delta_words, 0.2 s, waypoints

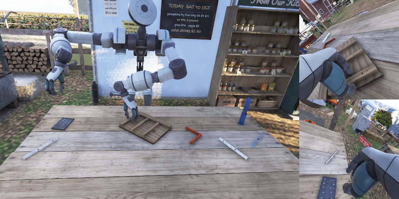R -602 494 1098, 0 100 0, -43 0 -90, 33, tips 21 31 153, 30 84 154, 6 84 154. L -110 705 1148, 1 100 0, -83 1 56, 33, tips 21 -31 153, 30 -84 155, 6 -84 154. Base. Camera 750, 2 43 90, 100 -5 0

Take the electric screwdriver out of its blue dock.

R right 0t500500500i500500500m500499500 L right 4 up 21 away 10 tipaway 0 close 1t500499500i500500500m500500500
